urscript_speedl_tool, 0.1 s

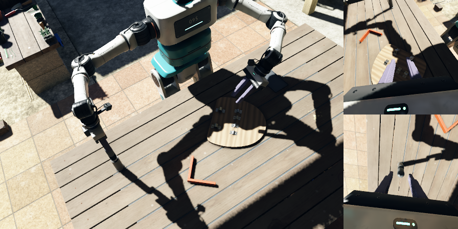R -414 1041 602, 1 100 0, 51 0 -86, 55. L 187 1126 868, -60 76 -23, -36 0 93, 39. Base. Camera 1287, -10 81 57, 99 12 0

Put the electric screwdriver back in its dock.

speedl(in_tool([0.000, 0.000, 0.000, 0.00, 0.00, 0.00]), a=5) # right
rq_move(145) # right
speedl(in_tool([0.000, 0.000, 0.000, 0.00, 0.00, 0.00]), a=5) # left
rq_move(176) # left
set_base([0.000, 0.000, 0.00])
